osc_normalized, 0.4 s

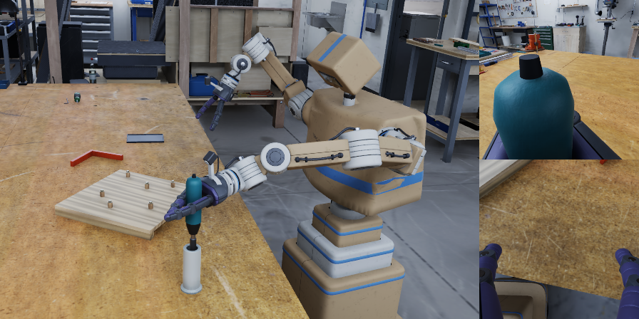R 428 -317 923, 53 0 -85, 0 -100 0, 126, tips 0 -75 146, 0 74 147. L 776 409 972, 94 34 -9, 35 -94 1, 0, tips 0 -23 143, 0 -30 157. Base. Camera 1033 1320 1440, -39 -85 -35, -92 40 5

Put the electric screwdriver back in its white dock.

[0.000, 0.000, 0.000, 0.000, 0.000, 0.000, -1.00, 0.000, 0.000, 0.000, 0.000, 0.000, 0.000, 0.002, -0.003, -0.156, 0.001, -0.005, -0.010, 1.00, 0.000, 0.000, 0.000, 0.000, 0.000, 0.000, 0.000, 0.000, 0.000]
